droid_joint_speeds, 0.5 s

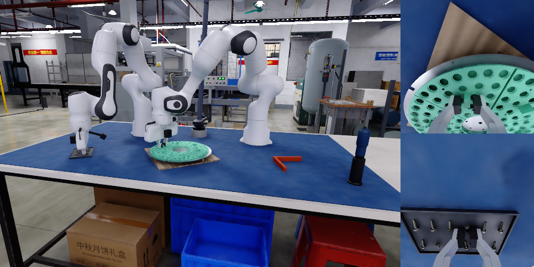R joints 2 26 -11 144 24 12 24, 492 -465 16, 0 0 -100, 82 57 0, 7. L joints 20 38 33 121 -39 32 -30, 380 -102 44, 0 0 -100, -93 37 0, 17. Camera 1406 326 380, -95 -21 -24, -22 97 1

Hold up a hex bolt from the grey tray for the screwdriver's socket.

[0.00, 0.00, 0.00, 0.00, -0.01, 0.00, -0.01, 0.87, -0.02, -0.04, 0.03, 0.02, 0.03, 0.02, -0.01, 0.79]
